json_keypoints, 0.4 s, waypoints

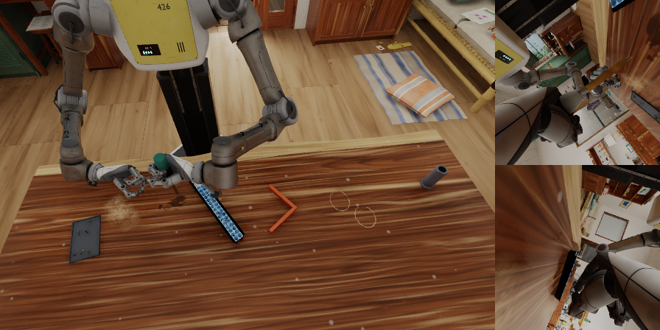R 488 -148 74, 75 60 -29, -62 78 2, 0, tips 18 41 123, 19 60 124, 7 46 79, -11 43 71. L 552 -64 235, 42 -91 -4, 91 41 4, 0, tips 22 -63 116, 21 -40 74, 6 -39 73, -10 -36 67. Base. Camera 954 203 869, -56 4 -83, 11 99 -2
{"right": {"points": [397.8, -219.7, 108.7, 493.8, -155.9, 73.8, 481.4, -140.2, 74.2], "thumb": [18.1, 41.3, 122.6], "index": [19.1, 59.7, 124.1], "middle": [7.1, 46.0, 78.9], "ring": [-11.0, 43.0, 70.9]}, "left": {"points": [502.6, 45.4, 239.3, 561.6, -59.5, 235.2, 543.4, -67.8, 234.5], "thumb": [22.3, -63.0, 115.9], "index": [21.4, -39.8, 73.9], "middle": [6.0, -38.9, 73.3], "ring": [-10.1, -35.8, 66.9]}, "base": [0.0, 0.0, 0.000]}

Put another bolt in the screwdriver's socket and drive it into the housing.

{"right": {"points": [444.0, -239.8, 131.6, 532.0, -190.3, 66.0, 520.4, -174.0, 65.8], "thumb": [17.7, 39.5, 122.6], "index": [18.7, 62.0, 124.0], "middle": [7.1, 47.0, 80.6], "ring": [-11.0, 43.1, 71.1]}, "left": {"points": [524.4, 134.3, 228.3, 588.4, 32.5, 223.2, 570.7, 23.3, 222.5], "thumb": [23.5, -71.1, 110.9], "index": [22.3, -46.8, 61.0], "middle": [5.7, -49.9, 63.4], "ring": [-10.5, -44.4, 58.3]}, "base": [0.1, -0.1, 0.000]}
